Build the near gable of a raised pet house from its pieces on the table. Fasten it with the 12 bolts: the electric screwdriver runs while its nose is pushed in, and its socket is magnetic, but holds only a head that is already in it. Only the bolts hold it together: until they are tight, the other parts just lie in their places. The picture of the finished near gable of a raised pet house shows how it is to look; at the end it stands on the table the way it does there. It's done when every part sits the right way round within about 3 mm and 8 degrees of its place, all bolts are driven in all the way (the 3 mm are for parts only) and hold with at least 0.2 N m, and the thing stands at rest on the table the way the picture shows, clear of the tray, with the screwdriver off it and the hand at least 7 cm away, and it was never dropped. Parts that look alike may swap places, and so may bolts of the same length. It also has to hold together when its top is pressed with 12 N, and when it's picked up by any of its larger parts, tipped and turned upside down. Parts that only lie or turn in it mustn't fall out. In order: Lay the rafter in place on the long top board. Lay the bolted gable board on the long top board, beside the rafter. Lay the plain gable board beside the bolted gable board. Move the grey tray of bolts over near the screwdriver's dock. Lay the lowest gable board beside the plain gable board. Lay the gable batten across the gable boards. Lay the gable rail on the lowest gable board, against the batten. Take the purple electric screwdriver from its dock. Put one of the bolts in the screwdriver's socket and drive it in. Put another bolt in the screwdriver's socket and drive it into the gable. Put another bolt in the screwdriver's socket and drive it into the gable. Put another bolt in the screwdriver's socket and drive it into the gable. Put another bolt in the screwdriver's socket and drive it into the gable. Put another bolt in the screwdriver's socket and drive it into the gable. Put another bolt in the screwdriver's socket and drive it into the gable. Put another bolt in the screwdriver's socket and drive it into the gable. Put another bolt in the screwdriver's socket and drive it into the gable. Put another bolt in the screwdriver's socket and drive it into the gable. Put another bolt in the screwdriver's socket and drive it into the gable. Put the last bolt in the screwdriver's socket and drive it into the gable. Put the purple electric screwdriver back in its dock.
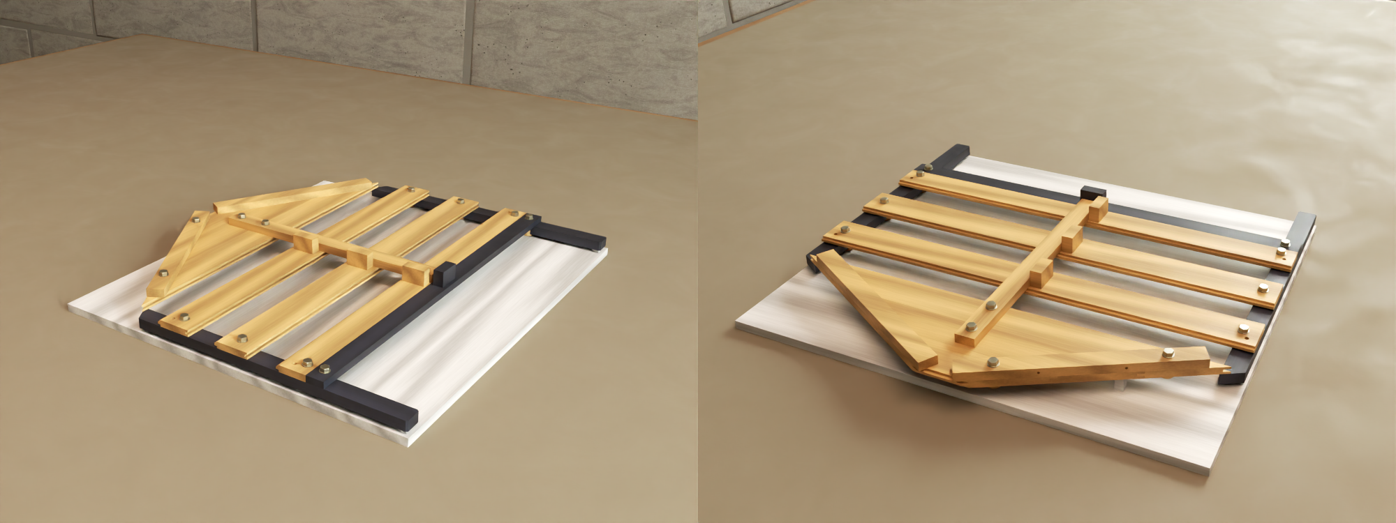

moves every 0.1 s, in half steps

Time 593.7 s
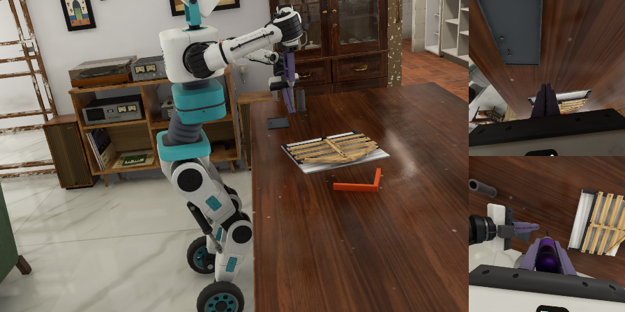C522 R542608708500600499521500402036e537545633 L543646718514575436598501521002e481584814

L503488456427500485500
L503488458424506482500
L502488463430506484500
L498488470445506486500
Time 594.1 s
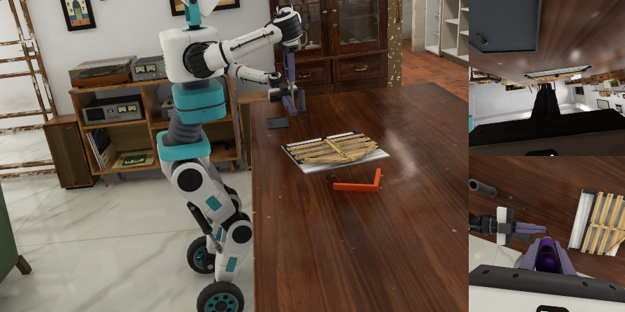C522 R542608708500600499521500402036e537545633 L544643710518530406598501519002e468607810

L498490480462504490500
L499494492483502496500
hold
hold
